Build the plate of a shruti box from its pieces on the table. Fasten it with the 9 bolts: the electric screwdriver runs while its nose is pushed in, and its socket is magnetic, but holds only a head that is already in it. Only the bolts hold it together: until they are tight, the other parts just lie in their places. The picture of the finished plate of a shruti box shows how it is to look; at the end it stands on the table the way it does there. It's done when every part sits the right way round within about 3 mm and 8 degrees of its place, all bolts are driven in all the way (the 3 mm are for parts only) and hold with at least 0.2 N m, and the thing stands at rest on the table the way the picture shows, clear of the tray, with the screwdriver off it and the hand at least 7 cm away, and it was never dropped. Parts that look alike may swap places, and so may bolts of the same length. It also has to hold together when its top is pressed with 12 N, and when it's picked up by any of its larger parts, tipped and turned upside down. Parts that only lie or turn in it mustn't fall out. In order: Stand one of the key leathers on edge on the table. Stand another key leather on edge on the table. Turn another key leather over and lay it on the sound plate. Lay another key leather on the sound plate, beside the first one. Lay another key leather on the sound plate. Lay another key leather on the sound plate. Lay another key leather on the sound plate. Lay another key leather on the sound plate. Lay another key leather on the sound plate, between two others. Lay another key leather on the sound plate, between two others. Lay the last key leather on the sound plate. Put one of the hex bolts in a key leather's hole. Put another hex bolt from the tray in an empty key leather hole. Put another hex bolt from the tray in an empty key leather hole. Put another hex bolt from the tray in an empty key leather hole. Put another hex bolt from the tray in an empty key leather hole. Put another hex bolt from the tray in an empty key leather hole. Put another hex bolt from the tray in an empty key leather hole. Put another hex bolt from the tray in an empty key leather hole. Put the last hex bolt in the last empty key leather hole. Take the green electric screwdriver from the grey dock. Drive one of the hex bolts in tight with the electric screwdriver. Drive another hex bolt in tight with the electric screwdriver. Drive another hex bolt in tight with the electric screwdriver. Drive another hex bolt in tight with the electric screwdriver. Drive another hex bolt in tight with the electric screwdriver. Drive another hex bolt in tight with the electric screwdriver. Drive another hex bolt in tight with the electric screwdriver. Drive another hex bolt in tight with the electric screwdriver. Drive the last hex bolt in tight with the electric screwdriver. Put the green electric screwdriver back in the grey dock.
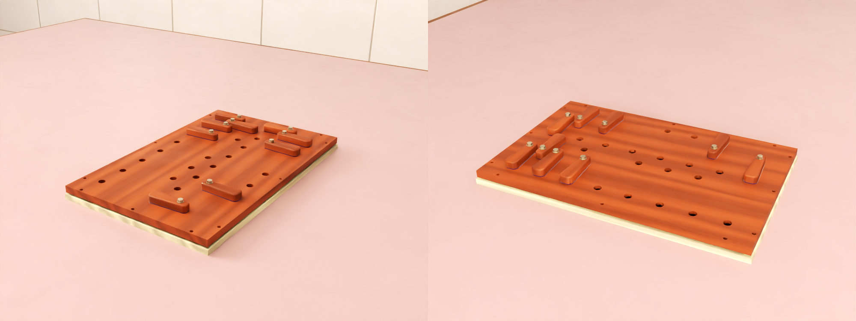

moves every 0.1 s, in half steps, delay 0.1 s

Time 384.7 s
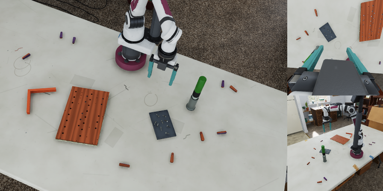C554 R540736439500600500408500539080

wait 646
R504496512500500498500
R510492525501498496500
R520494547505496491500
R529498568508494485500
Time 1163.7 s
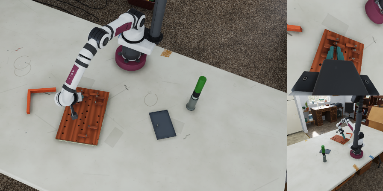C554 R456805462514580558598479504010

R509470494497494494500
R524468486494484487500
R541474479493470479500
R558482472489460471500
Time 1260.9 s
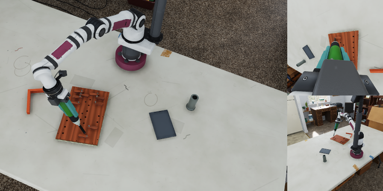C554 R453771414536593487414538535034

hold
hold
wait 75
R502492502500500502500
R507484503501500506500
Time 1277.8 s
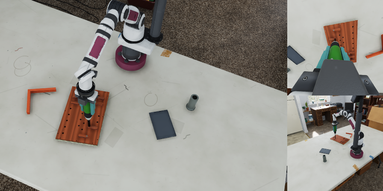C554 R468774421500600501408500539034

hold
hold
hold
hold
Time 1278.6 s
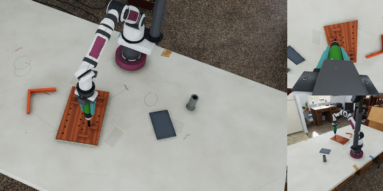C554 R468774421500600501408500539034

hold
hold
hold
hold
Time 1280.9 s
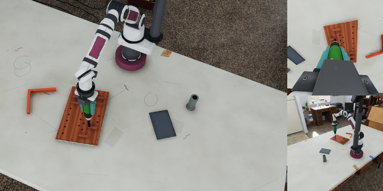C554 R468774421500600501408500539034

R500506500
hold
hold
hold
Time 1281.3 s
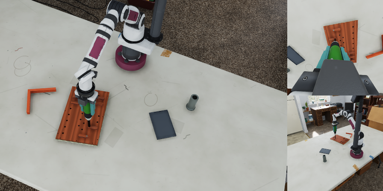C554 R468774421500600501408500539034

hold
hold
R500506500
hold
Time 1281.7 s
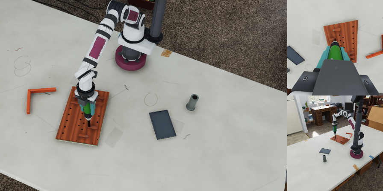C554 R468774421500600501408500539034

hold
hold
hold
R500506500
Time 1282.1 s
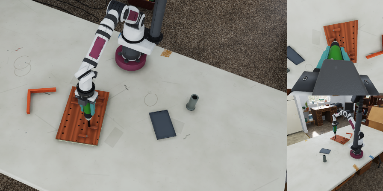C554 R468775421500600501408500539034

hold
hold
hold
hold
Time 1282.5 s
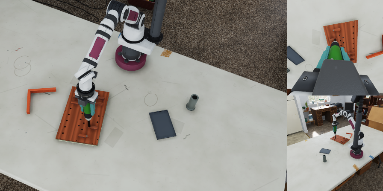C554 R468775421500600501408500539034

hold
hold
R500506500
hold
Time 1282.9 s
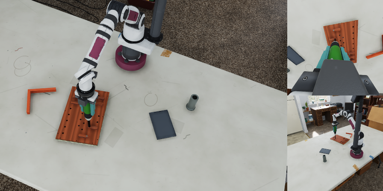C554 R468775421500600501408500539034

hold
hold
hold
hold
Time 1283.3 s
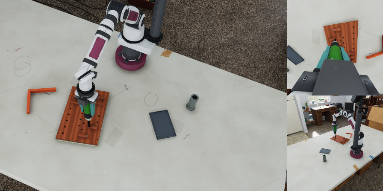C554 R468775421500600501408500538034

hold
hold
hold
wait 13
R500498500
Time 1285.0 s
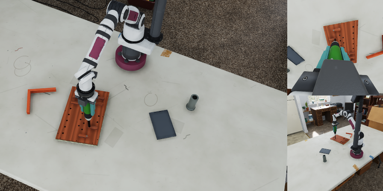C554 R468775421500600501408500539034

R500496500
R494498503497500496500
R490500504494500491500
R487500504494500489500
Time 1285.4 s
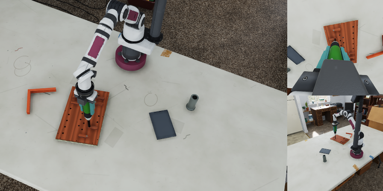C554 R468774422501600500408501539034

R485502505494502487500
R483502507493502485500
R481504507493500485500
R481504507493500483500
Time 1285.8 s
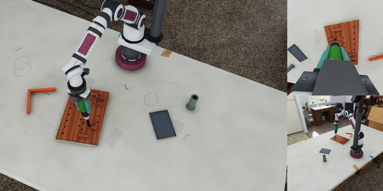C554 R464775423513599496409514539034

R481504509493500483500
R481504509493500483500
R483504509493500485500
R485504507494500487500
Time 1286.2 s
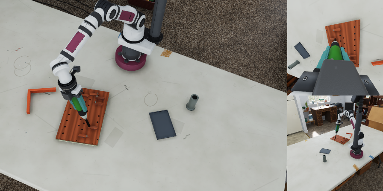C554 R460776425525597491411526538034

R485502507494500487500
R487500504496500488500
R490496504496500490500
R492490503
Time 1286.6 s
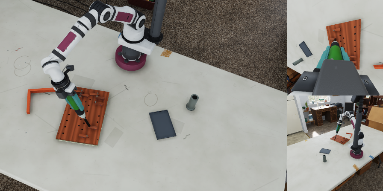C554 R457777426535593487415537536034

R492484503
R490480504
R492480503
R494482503
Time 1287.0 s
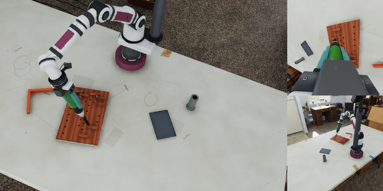C554 R456774427536592486415539536034

R496486503
hold
hold
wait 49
R498494502
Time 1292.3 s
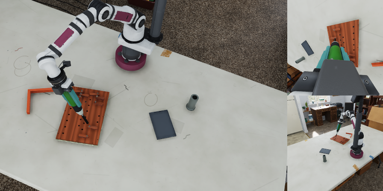C554 R455772427536592486415539536034

R497488507502502502500
R496482515505506505500
R495482533510510513500
R492484550513514520500
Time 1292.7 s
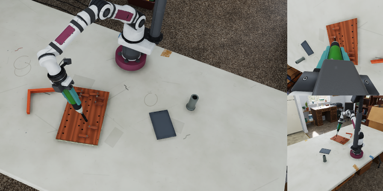C554 R454769429533594487415535540034

R490486564516518526500
R490490575519522529500
R492492574519522529500
R500500490497496496500
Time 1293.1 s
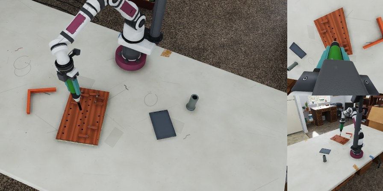C554 R452767443512599494417513554034

R506502461491488483500
hold
hold
R498498500
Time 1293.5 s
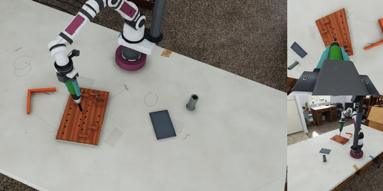C554 R453768440517598493416518551034

R498496500
hold
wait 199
R500496502
R500492510503502504500
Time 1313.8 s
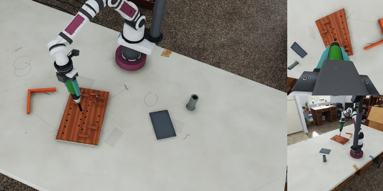C554 R453767440517598493416519551034

R497488521506506509500
R496490539509512517500
R497496553511516520500
R498506547511514518500
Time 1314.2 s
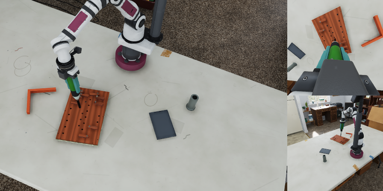C554 R452766445510599495417511555034

R499508531508510511500
R501506516505504505500
hold
R500498500
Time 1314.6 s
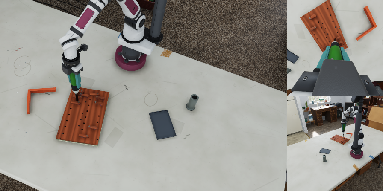C554 R452767452500600500421500562034

hold
hold
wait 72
R502502502
R503506504500502500500
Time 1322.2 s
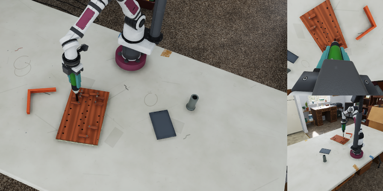C554 R452768452500600501421500562034

R503508506
R503508506
R505508505
R502508502
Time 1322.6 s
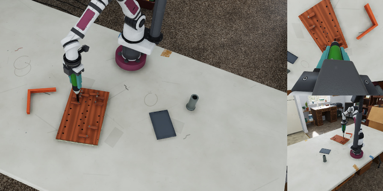C554 R452770453500600500422500562034

R502506500
R500506500
R500504500
R500504500
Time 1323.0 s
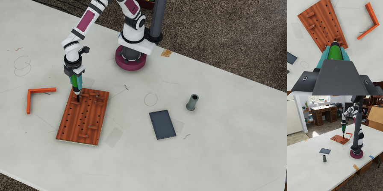C554 R453772453500600501422500562034

R500504502
hold
R498502502
R498504500
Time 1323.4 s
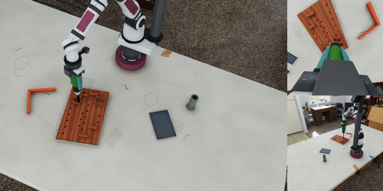C554 R453772453501600501422500562034

hold
R498504500
hold
R496504501
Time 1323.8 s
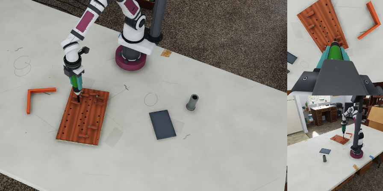C554 R453773453501600501422501562034

hold
R498506500
hold
hold
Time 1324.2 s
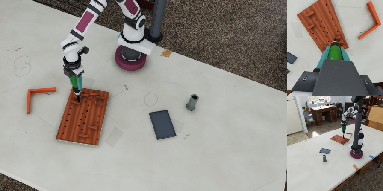C554 R453773453502600501422501562034

R498506500
hold
hold
hold
